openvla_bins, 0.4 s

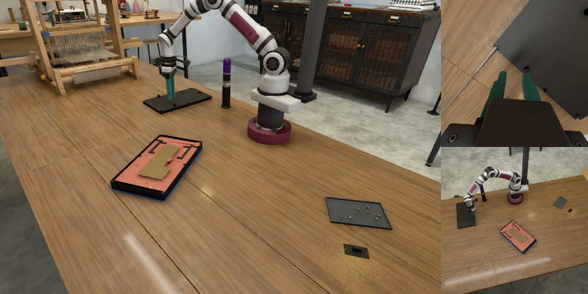R -222 -231 1273, -1 86 51, 20 -49 85, 26. Camera 538, 1 -86 -52

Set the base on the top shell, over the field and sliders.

131 131 148 128 112 117 83
